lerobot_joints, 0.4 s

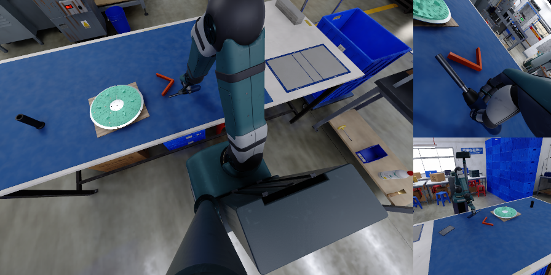R joints -8 24 127 -8 -6, 546 79 69, 1 -7 -100, 97 22 0, 24, tips 16 29 123, 21 68 125, 4 68 124. Torso joints 550. Base. Camera -7 155 716, 34 -12 -93, -33 -95 0
{"j1.pos": -7.9, "j2.pos": 23.9, "j3.pos": 126.7, "j4.pos": -7.7, "j5.pos": -6.3, "grip.pos": 25, "thumb_x.pos": 15.9, "thumb_y.pos": 29.2, "thumb_z.pos": 123.4, "index_x.pos": 20.9, "index_y.pos": 67.9, "index_z.pos": 125.1, "middle_x.pos": 4.2, "middle_y.pos": 67.8, "middle_z.pos": 124.2, "t1.pos": 550.3, "forward.pos": 0.0, "left.pos": 0.0, "turn_left.pos": 0.0}

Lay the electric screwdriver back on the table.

{"j1.pos": -8.2, "j2.pos": 24.3, "j3.pos": 127.2, "j4.pos": -9.2, "j5.pos": -8.5, "grip.pos": 9, "thumb_x.pos": 19.0, "thumb_y.pos": 54.2, "thumb_z.pos": 114.3, "index_x.pos": 20.0, "index_y.pos": 51.8, "index_z.pos": 120.3, "middle_x.pos": 4.2, "middle_y.pos": 60.6, "middle_z.pos": 122.2, "t1.pos": 550.4, "forward.pos": 0.0, "left.pos": 0.0, "turn_left.pos": 0.0}
